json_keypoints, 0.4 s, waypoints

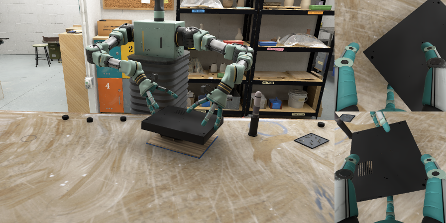R 507 235 163, 16 74 -65, 71 -55 -45, 142, tips 0 -82 147, 71 41 147, -71 41 146. L 567 456 151, 38 -42 -83, -34 -89 29, 142, tips 0 82 147, 71 -41 147, -71 -41 147. Base. Camera 1654 731 641, -86 -35 -38, -38 92 1
{"right": {"points": [488.4, 145.9, 241.4, 449.7, 278.9, 199.2, 564.5, 190.5, 126.6], "thumb": [0.0, -82.0, 146.6], "index": [70.8, 40.8, 146.7], "middle": [-71.4, 41.1, 146.3]}, "left": {"points": [521.1, 506.2, 249.8, 539.2, 383.9, 174.4, 594.7, 528.7, 127.1], "thumb": [0.0, 82.0, 146.6], "index": [71.1, -41.0, 146.5], "middle": [-71.1, -40.6, 146.6]}, "base": [0.0, 0.0, 0.000]}

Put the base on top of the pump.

{"right": {"points": [486.1, 151.3, 241.2, 451.5, 283.5, 202.2, 560.6, 203.5, 132.0], "thumb": [0.0, -81.8, 146.7], "index": [70.7, 40.7, 146.8], "middle": [-38.5, 16.8, 153.0]}, "left": {"points": [520.9, 498.5, 249.1, 542.2, 377.2, 177.4, 593.1, 513.4, 127.1], "middle": [-58.6, -7.7, 150.7]}, "base": [0.0, -0.1, 0.000]}
